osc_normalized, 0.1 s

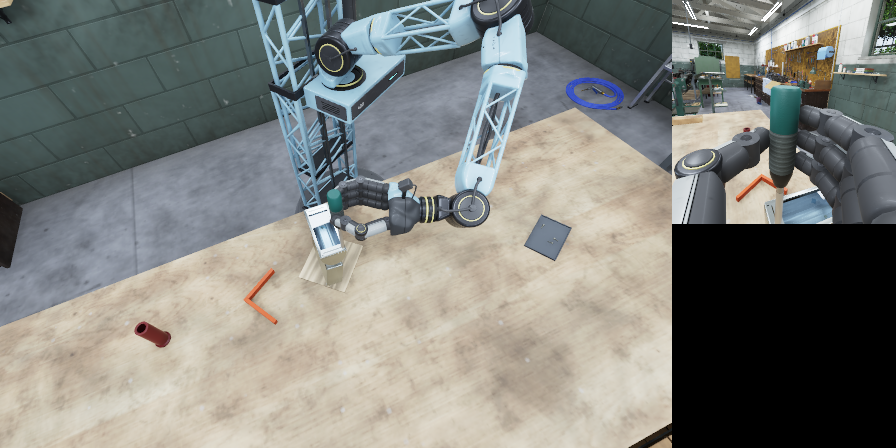R 452 -510 373, -81 -59 3, -59 81 0, 25, tips 0 -26 175, 30 23 178, 0 23 178, -30 22 178. Base. Camera 770 -830 970, -42 39 -82, 78 62 -10

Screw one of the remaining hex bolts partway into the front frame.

[0.002, 0.000, -0.002, 0.000, 0.000, 0.000, 0.86, 0.000, 0.000, 0.000, 0.000, 0.000, 0.000, 0.000, 0.000, 0.000, 0.000, 0.000, 0.000, 0.000, 0.000, 0.000]
